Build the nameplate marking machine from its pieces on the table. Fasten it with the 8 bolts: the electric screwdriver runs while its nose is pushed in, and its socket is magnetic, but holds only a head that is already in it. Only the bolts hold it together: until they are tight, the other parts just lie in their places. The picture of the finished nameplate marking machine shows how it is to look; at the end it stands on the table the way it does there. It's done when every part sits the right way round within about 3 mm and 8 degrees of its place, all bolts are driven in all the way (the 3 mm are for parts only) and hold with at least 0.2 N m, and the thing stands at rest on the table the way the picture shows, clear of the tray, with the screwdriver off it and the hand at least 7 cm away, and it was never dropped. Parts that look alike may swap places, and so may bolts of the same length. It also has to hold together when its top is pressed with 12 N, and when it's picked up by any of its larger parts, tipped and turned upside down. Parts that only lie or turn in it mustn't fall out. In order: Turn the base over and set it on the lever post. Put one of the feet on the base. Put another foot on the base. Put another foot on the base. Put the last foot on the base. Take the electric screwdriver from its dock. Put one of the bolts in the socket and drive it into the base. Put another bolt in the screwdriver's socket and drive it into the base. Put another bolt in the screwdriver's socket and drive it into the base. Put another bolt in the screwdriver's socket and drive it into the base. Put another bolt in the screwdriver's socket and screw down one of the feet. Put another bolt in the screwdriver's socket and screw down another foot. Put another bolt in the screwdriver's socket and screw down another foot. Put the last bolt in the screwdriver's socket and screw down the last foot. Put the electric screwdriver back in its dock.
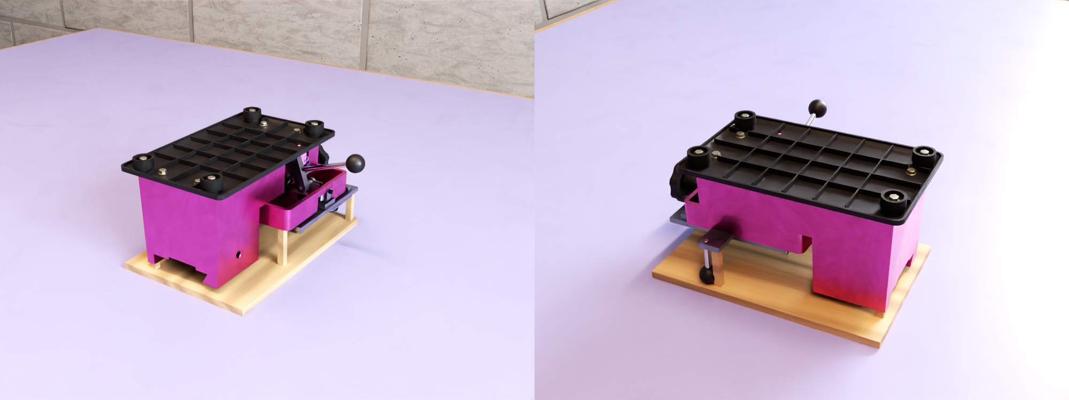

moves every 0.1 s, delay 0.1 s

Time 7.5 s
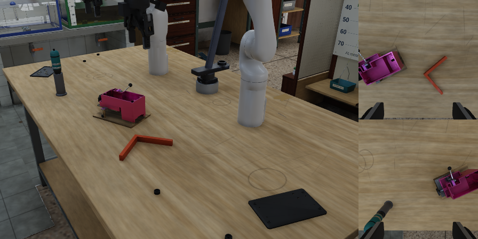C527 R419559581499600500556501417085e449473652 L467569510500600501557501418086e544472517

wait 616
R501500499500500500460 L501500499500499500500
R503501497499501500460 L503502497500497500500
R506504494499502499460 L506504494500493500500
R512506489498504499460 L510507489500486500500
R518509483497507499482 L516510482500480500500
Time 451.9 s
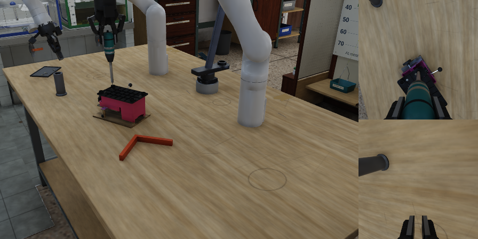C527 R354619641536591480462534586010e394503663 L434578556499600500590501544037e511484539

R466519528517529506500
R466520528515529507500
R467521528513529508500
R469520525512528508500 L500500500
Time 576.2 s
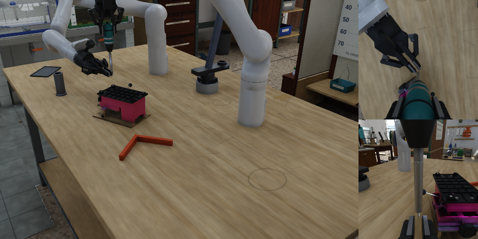C527 R425615582582530451449501414010e371551688 L430574580498600500592501540037e504490550

R492494504508504497500 L507491485
R497492501513507495540 L511491478e515488491
R499491500517509492540 L514490471
R499488500521512490540 L517491463
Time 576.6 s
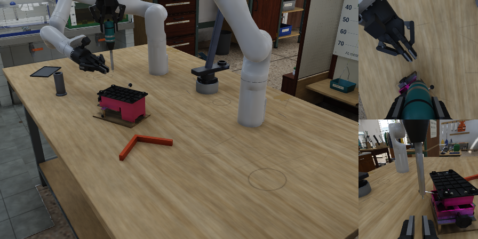C527 R422612583580532449442516420018e373542688 L433571573498600500592502539037e510486546

R498486499524514488533 L520491459
R497485499525516487500 L522494457
R497485500526517486500 L522496456
R497485500525517486500 L521499456
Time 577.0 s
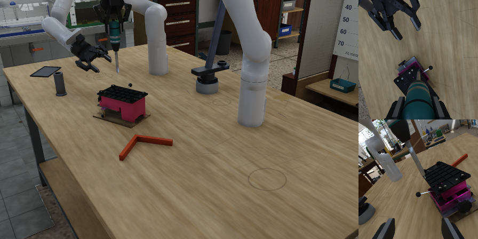C527 R421606583575537445435553446062e380525686 L441568555498600500592502539037e521479537

R497485499524518485500 L521503457
R497485499523518485500 L520506458
R497484500522518485500 L518508461
R498485500521518485500 L516508466
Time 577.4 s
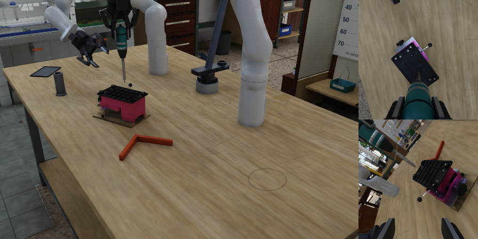C527 R419601582569541440441579487062e390510683 L450570536498600500592502540037e529475530

R498486500520518484500 L513507473
R497486499519518484500e524472488 L511506478
R497486499518518484500 L507507486
R497486499517518484500 L505509491
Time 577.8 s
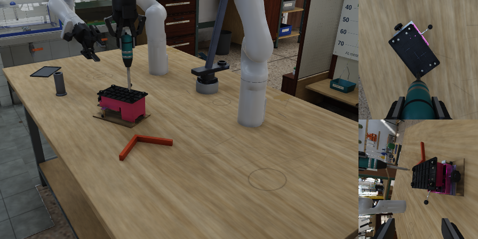C527 R417595582562544435463589526062e400498678 L455574525498600500592501540037e533474528

R498486500517518484500 L502507495
R497486500516519484500 L501506497
R497486500515519483500 L500504500
R497487500514519482500 L500502501
